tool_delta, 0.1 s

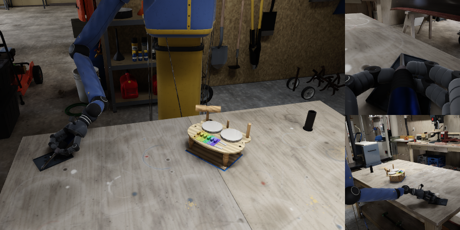R -511 760 994, -46 34 -82, -87 -1 49, 13, tips 0 -21 158, 15 15 158, -15 15 159. Base. Camera 793, 0 50 87, 100 0 0

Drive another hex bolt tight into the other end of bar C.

R500501505500499500487t500516492i500486493m500488493 B500500500
